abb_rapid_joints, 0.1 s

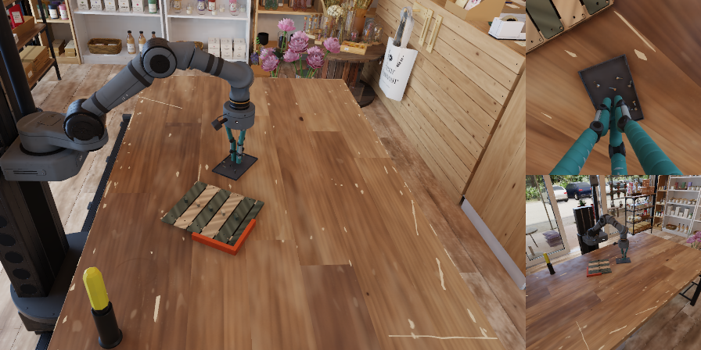R joints 18 -28 44 70 -22 79 -94, 652 31 29, -1 0 -100, -99 15 1, 9. Torso joints 584. Base. Camera 624 -1090 802, 9 80 -60, 100 -6 6
MoveAbsJ [17.9,-27.9,43.7,69.7,-22.4,79.2,-93.6], vmax, fine, tool0;
g_MoveTo 9.3;
Set_torso [584.2];
Set_base [0.0,0.0,0.0];

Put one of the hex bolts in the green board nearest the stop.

MoveAbsJ [17.5,-27.5,43.4,69.0,-22.9,80.5,-94.1], vmax, fine, tool0;
g_MoveTo 8.0;
